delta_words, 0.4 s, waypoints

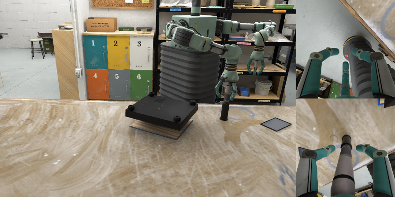R 449 497 1276, 1 100 -4, -32 4 95, 61, tips 0 -39 146, 34 19 147, -33 20 146. L 726 453 1604, 0 100 0, -39 0 -92, 39, tips 0 27 146, 24 -14 146, -24 -14 146. Base. Camera 641, 0 38 93, 100 -1 0

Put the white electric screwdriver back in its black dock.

R up 23 open 1t500501500i500500500m500500500 L right 0 tipaway 0 open 1t500499500i500500500m500500500 B500500500
